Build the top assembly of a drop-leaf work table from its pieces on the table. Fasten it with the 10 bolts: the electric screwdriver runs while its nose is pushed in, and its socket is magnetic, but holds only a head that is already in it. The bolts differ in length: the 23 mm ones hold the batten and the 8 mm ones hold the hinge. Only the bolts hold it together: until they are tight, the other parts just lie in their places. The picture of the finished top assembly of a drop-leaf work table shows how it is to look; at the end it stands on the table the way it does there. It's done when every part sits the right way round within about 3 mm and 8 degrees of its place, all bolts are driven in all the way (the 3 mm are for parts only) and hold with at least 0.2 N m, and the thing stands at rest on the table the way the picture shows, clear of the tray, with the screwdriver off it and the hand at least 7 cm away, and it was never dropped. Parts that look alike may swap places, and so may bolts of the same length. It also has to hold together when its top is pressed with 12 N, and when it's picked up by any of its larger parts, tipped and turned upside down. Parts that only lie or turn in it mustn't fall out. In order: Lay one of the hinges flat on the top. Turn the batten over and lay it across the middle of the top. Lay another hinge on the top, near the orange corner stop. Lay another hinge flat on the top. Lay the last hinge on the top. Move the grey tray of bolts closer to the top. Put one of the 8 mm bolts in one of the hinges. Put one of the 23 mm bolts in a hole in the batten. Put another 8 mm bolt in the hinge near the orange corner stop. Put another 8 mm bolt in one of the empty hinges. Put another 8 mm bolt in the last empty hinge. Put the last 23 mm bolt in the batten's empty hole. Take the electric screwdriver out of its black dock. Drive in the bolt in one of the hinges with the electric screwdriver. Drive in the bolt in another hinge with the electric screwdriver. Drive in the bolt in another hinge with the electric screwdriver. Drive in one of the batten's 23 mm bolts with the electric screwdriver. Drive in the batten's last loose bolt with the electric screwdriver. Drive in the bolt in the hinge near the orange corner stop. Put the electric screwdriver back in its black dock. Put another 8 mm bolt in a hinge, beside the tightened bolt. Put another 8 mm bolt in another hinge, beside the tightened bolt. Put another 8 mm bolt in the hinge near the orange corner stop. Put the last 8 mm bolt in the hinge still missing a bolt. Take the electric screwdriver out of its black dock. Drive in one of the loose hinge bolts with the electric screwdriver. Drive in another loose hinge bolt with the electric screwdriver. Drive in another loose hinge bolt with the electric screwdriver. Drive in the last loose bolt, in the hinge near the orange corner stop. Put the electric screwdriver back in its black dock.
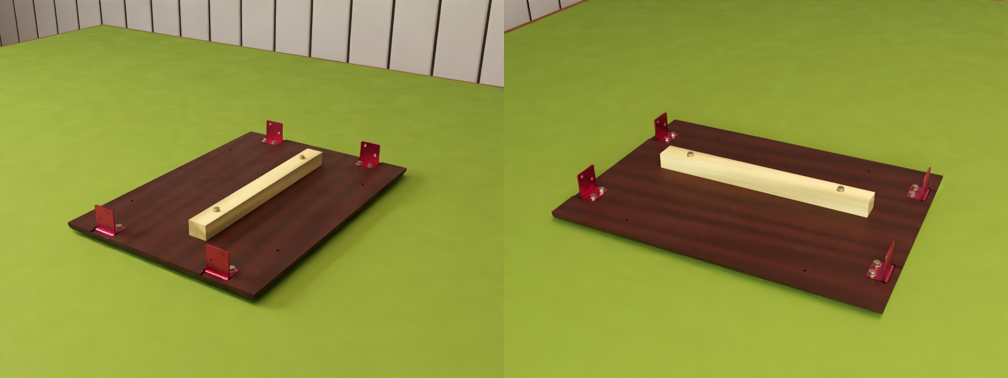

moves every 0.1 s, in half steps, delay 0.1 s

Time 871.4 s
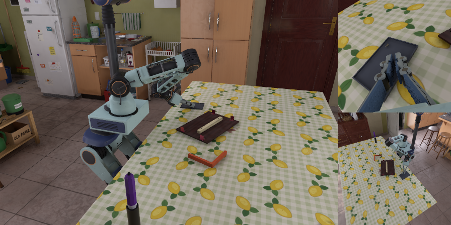C526 R532680642577551538545499411006e524589565

R500484500
R501470493497500503500e491458486
R503458476489500509500
R505454456479498514500
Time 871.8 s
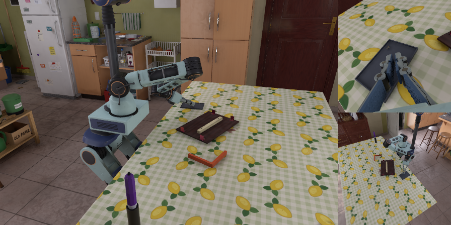C526 R532676641577551538545499411006e525592558

R508458435471498520500e455394421
R511466423464498524500
R512474419463498526500e433400428
R511480420463498529500
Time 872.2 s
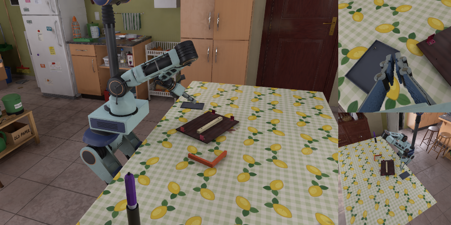C526 R534668631570565529547489412006e516570543

R511484423463500529500e439434460
R513486420463500531500
R515490419463500534500e466472472
R515492413465498536500
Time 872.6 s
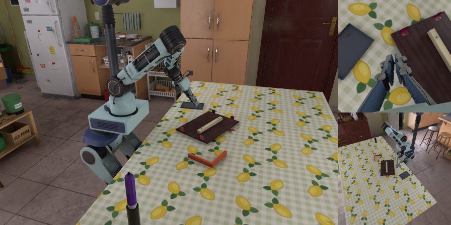C526 R535664613554584510552476418006e502555533

R513496409469498534500e493506466
R513498403475500534500
R511500399480500533500e502534445
R513504400487498532500
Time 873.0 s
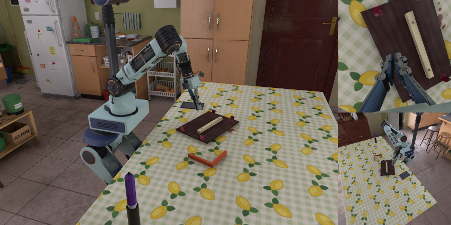C526 R538662591527596487561473425006e499555525

R514506399493496529500
R512508398497496527500e482534437
R510512400501496523500
R507516406502496518500
